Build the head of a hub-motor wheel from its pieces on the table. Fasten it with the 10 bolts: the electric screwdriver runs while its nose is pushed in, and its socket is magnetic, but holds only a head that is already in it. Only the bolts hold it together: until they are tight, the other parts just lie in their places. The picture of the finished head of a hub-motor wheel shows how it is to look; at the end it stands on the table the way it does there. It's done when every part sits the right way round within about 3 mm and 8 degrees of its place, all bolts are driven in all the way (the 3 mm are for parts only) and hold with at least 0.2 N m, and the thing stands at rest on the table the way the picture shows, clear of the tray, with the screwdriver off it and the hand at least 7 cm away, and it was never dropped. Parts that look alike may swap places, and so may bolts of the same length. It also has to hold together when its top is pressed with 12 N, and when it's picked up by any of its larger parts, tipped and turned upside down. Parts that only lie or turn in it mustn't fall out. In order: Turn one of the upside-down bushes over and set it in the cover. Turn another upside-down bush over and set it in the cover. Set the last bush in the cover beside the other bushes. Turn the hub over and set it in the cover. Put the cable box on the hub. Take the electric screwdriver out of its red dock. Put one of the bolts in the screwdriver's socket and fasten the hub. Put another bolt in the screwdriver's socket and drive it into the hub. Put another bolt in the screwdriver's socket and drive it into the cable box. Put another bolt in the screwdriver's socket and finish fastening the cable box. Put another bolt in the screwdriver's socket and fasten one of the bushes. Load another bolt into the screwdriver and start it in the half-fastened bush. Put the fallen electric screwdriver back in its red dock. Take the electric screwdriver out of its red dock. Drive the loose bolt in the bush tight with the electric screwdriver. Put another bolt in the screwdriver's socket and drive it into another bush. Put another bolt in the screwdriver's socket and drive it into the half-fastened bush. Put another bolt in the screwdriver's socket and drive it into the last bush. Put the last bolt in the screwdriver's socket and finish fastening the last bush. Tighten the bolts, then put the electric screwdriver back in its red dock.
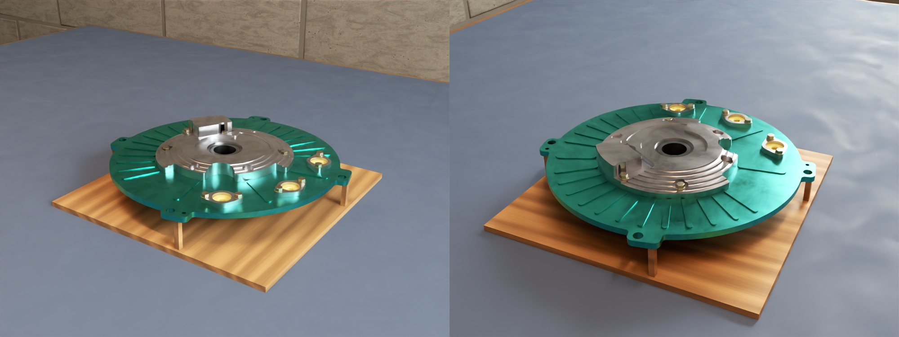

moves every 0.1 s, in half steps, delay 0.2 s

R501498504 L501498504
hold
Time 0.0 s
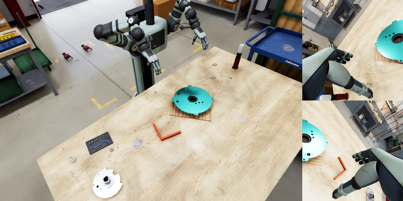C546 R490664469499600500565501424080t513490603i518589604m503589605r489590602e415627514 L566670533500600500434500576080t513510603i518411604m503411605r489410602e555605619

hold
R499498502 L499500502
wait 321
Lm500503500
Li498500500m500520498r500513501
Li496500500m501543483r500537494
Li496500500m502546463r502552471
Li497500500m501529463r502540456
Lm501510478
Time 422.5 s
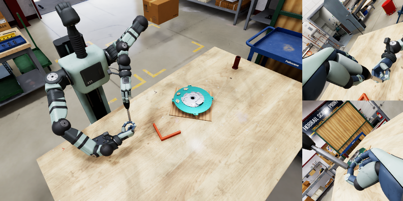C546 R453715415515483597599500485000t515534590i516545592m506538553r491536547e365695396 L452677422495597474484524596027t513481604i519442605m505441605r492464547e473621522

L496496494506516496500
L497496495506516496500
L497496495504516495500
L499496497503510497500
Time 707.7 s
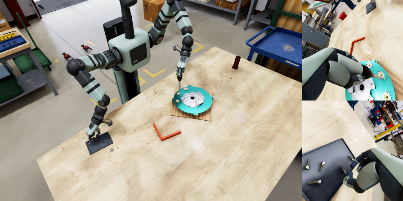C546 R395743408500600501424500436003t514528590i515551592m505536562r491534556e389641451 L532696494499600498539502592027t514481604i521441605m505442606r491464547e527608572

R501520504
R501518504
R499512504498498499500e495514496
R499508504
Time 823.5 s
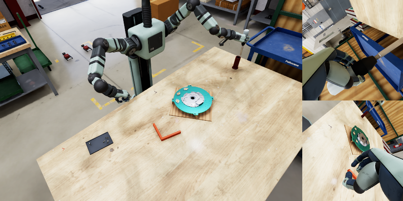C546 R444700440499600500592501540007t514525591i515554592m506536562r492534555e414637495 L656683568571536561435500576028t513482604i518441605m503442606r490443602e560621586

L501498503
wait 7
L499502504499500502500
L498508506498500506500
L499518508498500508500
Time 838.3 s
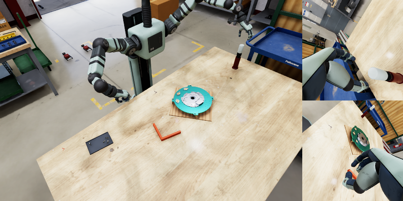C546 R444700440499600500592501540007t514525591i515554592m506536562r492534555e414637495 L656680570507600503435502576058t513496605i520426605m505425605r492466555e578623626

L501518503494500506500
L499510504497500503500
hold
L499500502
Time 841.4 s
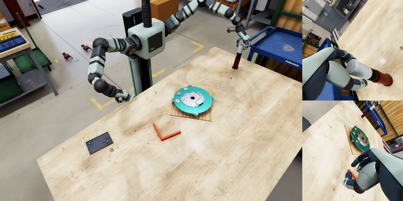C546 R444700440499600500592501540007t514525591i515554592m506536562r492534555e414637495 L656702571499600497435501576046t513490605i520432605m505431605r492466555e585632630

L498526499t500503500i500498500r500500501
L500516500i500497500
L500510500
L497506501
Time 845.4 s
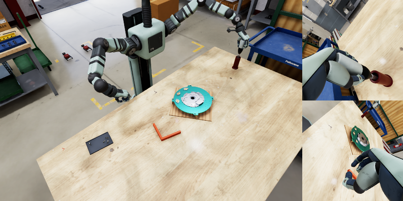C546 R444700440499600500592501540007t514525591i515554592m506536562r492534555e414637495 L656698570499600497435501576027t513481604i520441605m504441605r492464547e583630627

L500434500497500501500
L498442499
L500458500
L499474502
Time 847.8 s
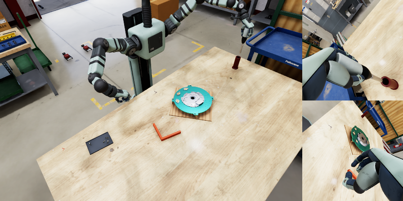C546 R444700440499600500592501540007t514525591i515554592m506536562r492534555e414637495 L657677570497600495435502576027t513481604i520441605m504441605r492464547e579625626

hold
hold
hold
hold
hold
hold
hold
hold
Li498515495
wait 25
Lm501514494
hold
hold
Lm499514495
hold
hold
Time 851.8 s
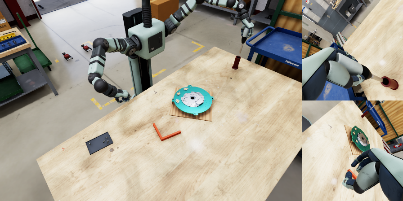C546 R444700440499600500592501540007t514525591i515554592m506536562r492534555e414637495 L657677570497600495435502576027t513481604i520441605m506441605r492464547e579625626

hold
Lt503471489
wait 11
Lt504471489
hold
hold
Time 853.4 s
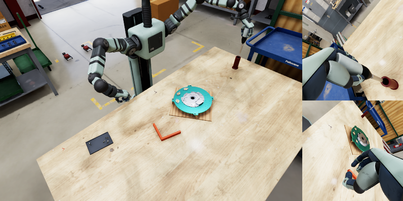C546 R444700440499600500592501540007t514525591i515554592m506536562r492534555e414637495 L657677570497600495435502576027t513481604i520441605m505441605r492464547e579625626

hold
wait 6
Lt502471489
hold
hold
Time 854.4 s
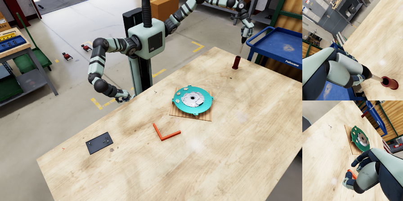C546 R444700440499600500592501540007t514525591i515554592m506536562r492534555e414637495 L657677570497600495435502576027t514481604i520441605m505441605r492464547e579625626

hold
hold
Lm500514494
hold
hold
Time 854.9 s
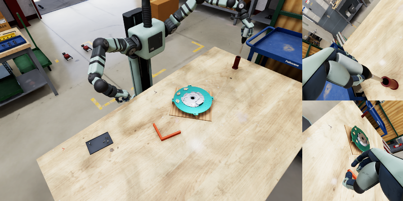C546 R444700440499600500592501540007t514525591i515554592m506536562r492534555e414637495 L657677570497600495435502576027t513481604i520441605m505441605r492464547e579625626

hold
hold
Lt503471489
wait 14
B500497500
B500490500
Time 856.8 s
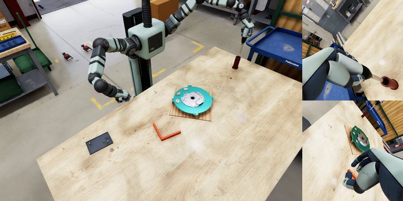C546 R444700440499600500592501540007t514525591i515554592m506536562r492534555e414637495 L657677570497600495435502576027t513481604i520441605m506441605r492464547e579625626

Lt504471489 B500482500
B500474500
B500467499
B500461499
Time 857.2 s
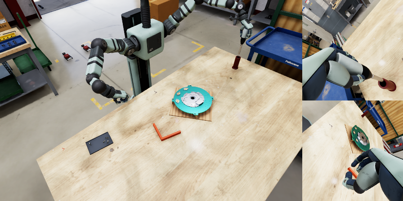C546 R439700436499600499591501540007t514525591i515554592m506536562r492534555e409637491 L652678566497600494435502576027t514481605i520441605m506441605r492464547e573625621

Lt502471489 B500455500
B500449500
B500445499
B500441499
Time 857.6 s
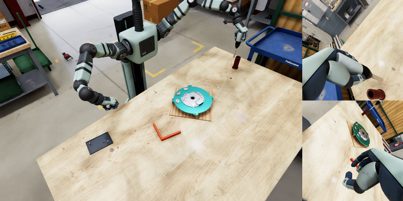C546 R426700425499600500592501540007t514525591i515554592m506536562r492534555e399637482 L639677554497600495435502576027t515481605i520441605m506441605r492464547e563625612

B500438499
B500435499
B500434499
B500433500
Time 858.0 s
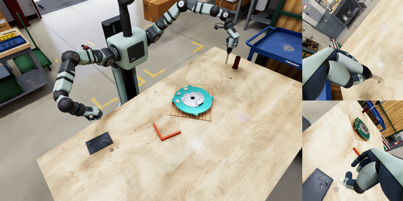C546 R405700407499600500592501540007t514525591i515554592m506536562r492534555e379637465 L619677536497600495435502576027t514481605i520441605m506441605r492464547e544625595

B500433500
B500435499
B500437499
B500440499
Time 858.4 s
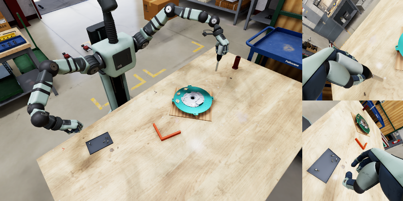C546 R383700387499600500592501540007t514525591i515554592m506536562r492534555e356637445 L596677516497600495435502576027t514481605i520441605m506441605r492464547e521625575

B500444499
B500448499
B500454500
Lt501471489 B500460500
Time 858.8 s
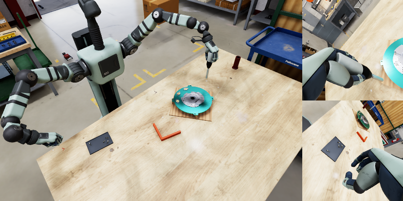C546 R360700368499600500592501539007t514525591i515554592m506536562r492534555e332637424 L574677497497600495435502576027t514481605i520441605m506441605r492464547e497625554

B500466500
B500473500
B500480500
B500487499
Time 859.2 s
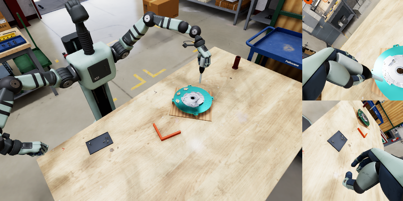C546 R349700358499600500592501539007t514525591i515554592m506536562r492534555e320637414 L563677486497600495435502576027t513481604i520441605m506441605r492464547e486625544

Lt503471489
hold
hold
hold
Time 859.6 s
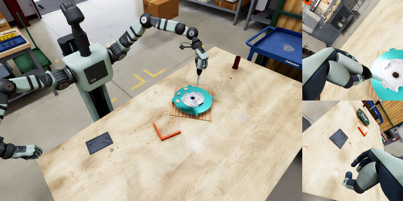C546 R346700356499600500592501539007t514525591i515554592m506536562r492534555e317637412 L560677484497600495435502576027t513481604i520441605m506441605r492464547e483625541

L496494501
hold
hold
hold
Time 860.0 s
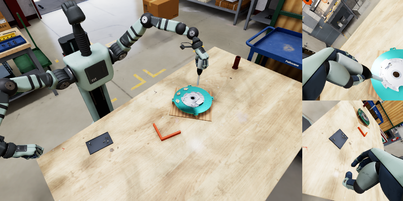C546 R346700356499600500592501539007t514525591i515554592m506536562r492534555e317637412 L560677484497600495435502576027t514481604i520441605m506441605r492464547e483625541

hold
hold
hold
hold
hold
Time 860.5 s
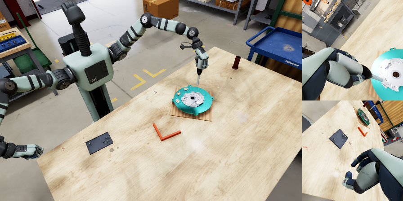C546 R346700356499600500592501539007t514525591i515554592m506536562r492534555e317637412 L561677484497600495435502576027t514481604i520441605m506441605r492464547e483625541

L495494503
L489488503500502500500
L477484505500506500500i498514496
L463486505500508500500
L444492505498510499500
L429498506497514501500
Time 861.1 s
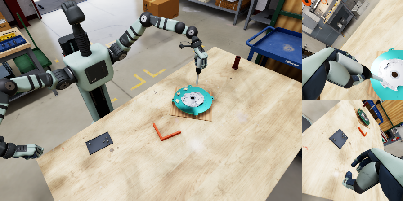C546 R346700356499600500592501539007t514525591i515554592m506536562r492534555e317637412 L558676485497600495437502578027t514481604i520441605m506441605r492464547e482623543

L428506508499514502500
L439512505500512500500m498514494
L448516504500512500500e477484512
L448526506499512502500m499514494e464468482
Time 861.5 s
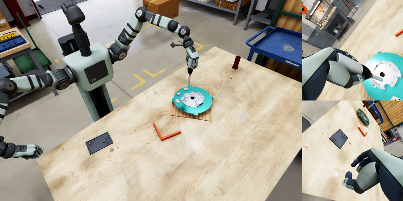C546 R346700357499600500592501539007t514525591i515554592m506536562r492534555e317637412 L543676486496600494445503584027t514481604i521441605m506441605r492464547e474618553

L441538508499512502500e459464464
L443544507497512501500e471476467
L457542503497508501500
L476534503499506502500
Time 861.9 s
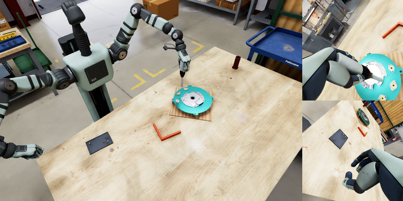C546 R346700356499600500592501539007t514525591i515554592m506536562r492534555e317637412 L533682486496600495452503588027t514481604i520441605m505442605r492464547e467612549

L489524503
L496512501500502500500
L497502501
hold
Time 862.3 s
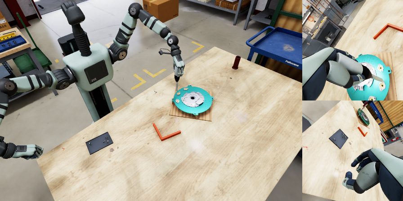C546 R346700356499600500592501539007t514525591i515554592m506536562r492534555e317637412 L526691486494600494456503590027t514481604i520441605m505442605r492464547e467612547

hold
hold
hold
hold
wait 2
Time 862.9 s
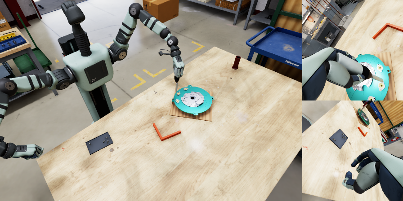C546 R346700356499600500592501539007t514525591i515554592m506536562r492534555e317637412 L526691486495600494457503590027t514481604i520441605m505442605r492464547e467612547

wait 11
Lt502472489
hold
hold
hold
hold
hold
hold
hold
hold
hold
Li497515496
hold
hold
hold
hold
hold
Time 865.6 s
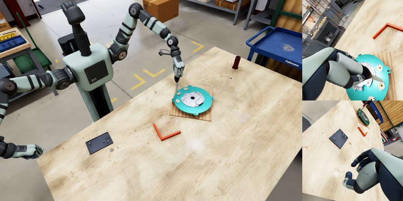C546 R346700356499600500592501539007t514525591i515554592m506536562r492534555e317637412 L526691486495600494457503590027t514481604i519441605m505442605r492464547e467612547

Lt501472490
hold
hold
hold
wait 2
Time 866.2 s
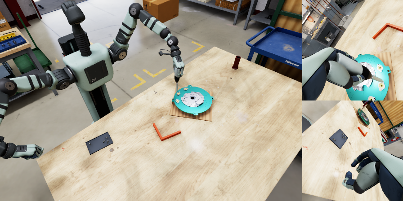C546 R346700356499600500592501539007t514525591i515554592m506536562r492534555e317637412 L526691486495600494457503590027t513481604i519441605m505441605r492464547e467612547

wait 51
L501500503
L502506501
L504514499
L505520497
L505520497
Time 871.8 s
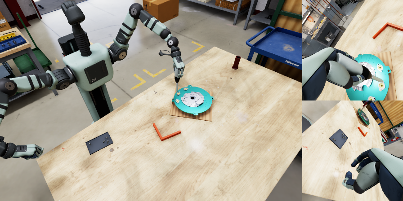C546 R346700356499600500592501539007t514525591i515554592m506536562r492534555e317637412 L527693486495600494457503590027t513481604i519441605m505441605r492464547e468612546

L504512499
L502504501
hold
hold
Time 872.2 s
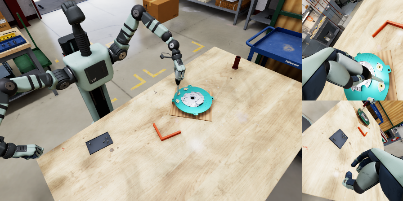C546 R346700356499600500592501539007t514525591i515554592m506536562r492534555e317637412 L528697485495600494457503590027t513481604i519441605m505441605r492464547e470614545

hold
hold
Li499514495
hold
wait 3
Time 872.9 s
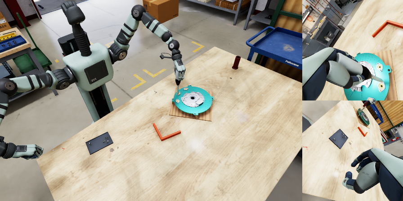C546 R346700356499600500592501539007t514525591i515554592m506536562r492534555e317637412 L528697485495600494457503590027t513481604i520441605m505441605r492464547e470614545

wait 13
Lt503472490
hold
hold
hold
hold
hold
hold
hold
hold
hold
hold
hold
L501498504
hold
L501496504
L501496504
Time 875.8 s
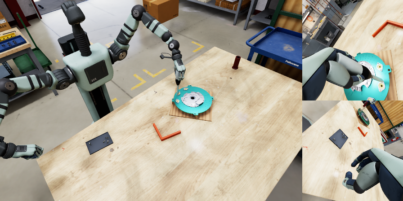C546 R346700356499600500592501539007t514525591i515554592m506536562r492534555e317637412 L528697485495600494457503590027t513481604i520441605m505442605r492464547e471614545

hold
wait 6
L499498502
L501502504
hold
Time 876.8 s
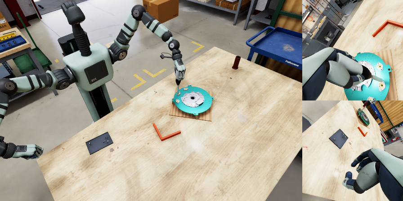C546 R346700356499600500592501539007t514525591i515554592m506536562r492534555e317637412 L528697486495600494457503590027t513481604i520441605m505442605r492464547e471614545

L499500502
L497500501
L497500501
L499500502
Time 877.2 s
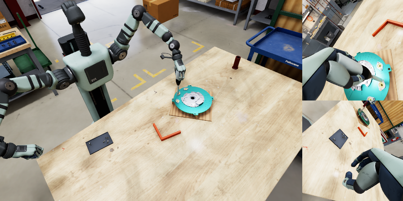C546 R346700356499600500592501539007t514525591i515554592m506536562r492534555e317637412 L528698486495600494457503590027t513481604i520441605m505442605r492464547e471614545

L499502502
L499498502
hold
hold
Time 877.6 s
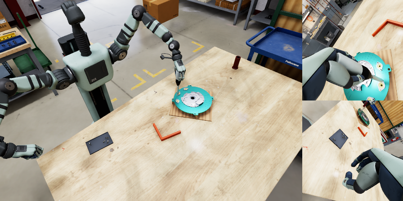C546 R346700356499600500592501539007t514525591i515554592m506536562r492534555e317637412 L528698486495600494457503590027t513481604i520441605m505442605r492464547e471614545

hold
hold
hold
hold
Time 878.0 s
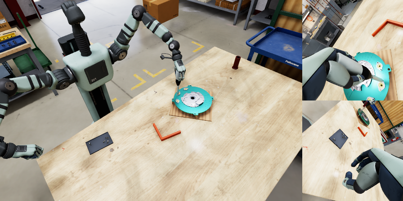C546 R346700356499600500592501539007t514525591i515554592m506536562r492534555e317637412 L528698486495600494457503590027t513481604i520441605m505442605r492464547e471614545

hold
hold
hold
Li498514496
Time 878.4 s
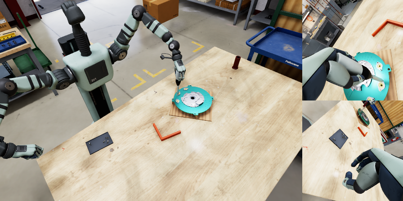C546 R346700356499600500592501539007t514525591i515554592m506536562r492534555e317637412 L528698486495600494457503590027t513481604i520441605m505442605r492464547e471614545

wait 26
L499498504t503470489i498515496m500515494
L499502504t503469488i498516495
L499506504
L499508504
hold
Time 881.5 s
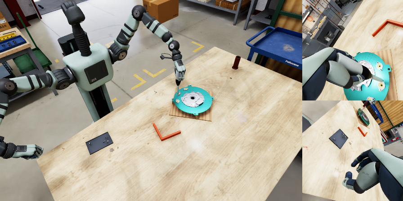C546 R346700356499600500592501539007t514525591i515554592m506536562r492534555e317637412 L528698486495600494457503590027t513481604i520441605m506442605r492464547e471614545

L501508503
hold
L499508504
L499508504t504469488m499515494
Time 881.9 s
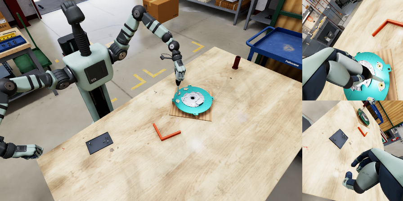C546 R346700356499600500592501539007t514525591i515554592m506536562r492534555e317637412 L528698486495600494457503590027t513481604i520442605m506442605r492464547e472615545

hold
L499506504
L499508504
Lt503469488
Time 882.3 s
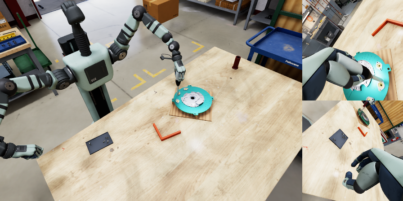C546 R346700356499600500592501539007t514525591i515554592m506536562r492534555e317638412 L528699486495600494457503590027t513481604i520441605m505442605r492464547e472615545

hold
L501508503
hold
L499508504
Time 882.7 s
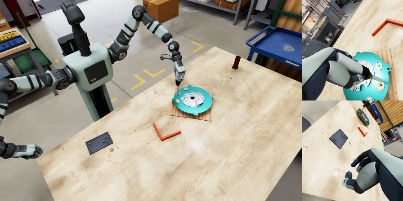C546 R346700356499600500592501539007t514525591i515554592m506536562r492534555e317638412 L528699486495600494457503590027t514481604i520441605m505442605r492464547e472615545

L499508504t502469488
hold
L501508504
hold
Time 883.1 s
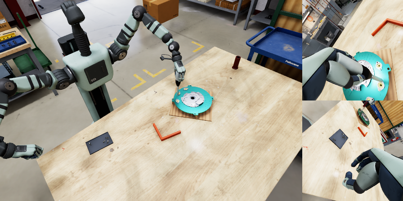C546 R346700356499600500592501539007t514525591i515554592m506536562r492534555e317638412 L528700486495600494457503590027t514481604i520441605m505442605r492464547e472615545

hold
L499508504
L499510504t501469488
hold
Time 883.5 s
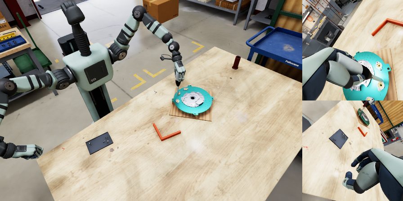C546 R346700356499600500592501539007t514525591i515554592m506536562r492534555e317638412 L528700486495600494457503590027t514481604i520441605m505442605r492464547e472615545

hold
hold
hold
hold
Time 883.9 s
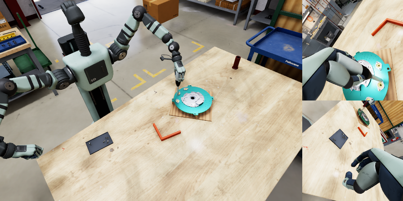C546 R346700356499600500592501539007t514525591i515554592m506536562r492534555e317638412 L528700486495600494457503590027t513481604i520441605m505442605r492464547e472615545

L501508504
L501510504
hold
hold
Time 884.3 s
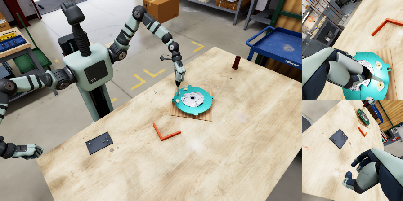C546 R346700356499600500592501539007t514525591i515554592m506536562r492534555e317638412 L528700486495600494457503590027t514481604i520441605m505442605r492464547e472615545

hold
hold
Lt500469488
hold
